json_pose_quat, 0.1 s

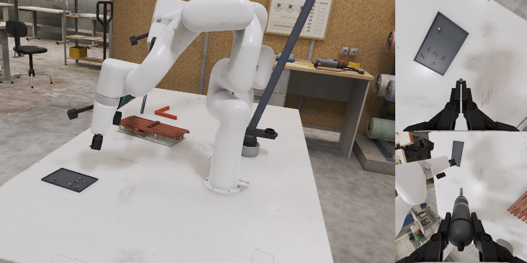R 397 128 354, -6 65 -76, 7 -76 -65, 35. L 482 411 117, 22 -1 -98, 38 -92 9, 2. Camera -16 1429 593, 15 -93 -35, -97 -20 10
{"right": {"position": [0.397, 0.128, 0.354], "rotation": [0.345, -0.937, -0.044, 0.017], "gripper": 0.035}, "left": {"position": [0.482, 0.411, 0.117], "rotation": [0.026, 0.974, 0.198, 0.106], "gripper": 0.002}}

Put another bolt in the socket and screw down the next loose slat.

{"right": {"position": [0.397, 0.128, 0.355], "rotation": [0.347, -0.937, -0.044, 0.017], "gripper": 0.020}, "left": {"position": [0.473, 0.404, 0.120], "rotation": [0.038, 0.985, 0.116, 0.125], "gripper": 0.001}}
